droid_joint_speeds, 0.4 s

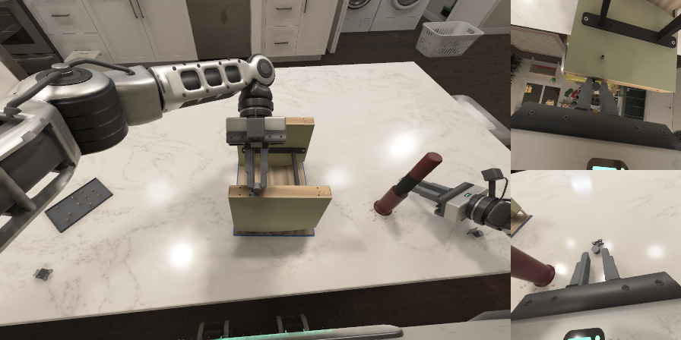R joints 5 78 -54 73 27 32 -138, 412 -492 793, 80 34 -50, 39 -92 0, 22. L joints 80 -3 -98 52 131 -111 -125, 348 -24 962, -81 4 -59, -7 -100 2, 14. Torso joints 444. Base. Head -4 53. Camera 114 -5 1309, 60 -4 -80, -7 -100 0

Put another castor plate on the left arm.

[0.00, 0.00, 0.00, 0.00, 0.00, 0.00, 0.00, 0.80, 0.00, 0.00, 0.00, 0.01, -0.01, 0.01, 0.00, 0.73, 0.000, 0.000, 0.000, 0.000, 0.00, 0.00]
